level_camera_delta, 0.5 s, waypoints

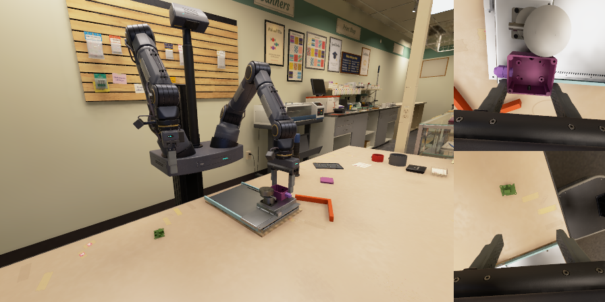R -188 201 642, 0 100 0, -34 0 94, 82. L 203 330 731, 0 100 0, -64 0 77, 65. Base. Camera 1163, -1 24 97, 100 4 0

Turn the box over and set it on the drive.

R500500500 L499499500500500500515 B500500500
